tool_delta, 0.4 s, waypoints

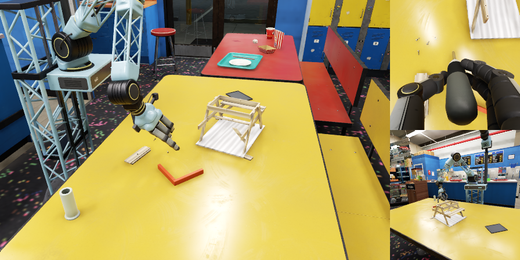R -145 614 1052, 35 84 42, 82 -5 -57, 22, tips 0 -22 175, 30 18 177, 0 24 178, -30 95 176. Base. Camera 729, 0 49 87, 100 1 0

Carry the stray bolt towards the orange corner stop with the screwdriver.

R498500498500500500485t500522490i500479491m500483494 B500500500
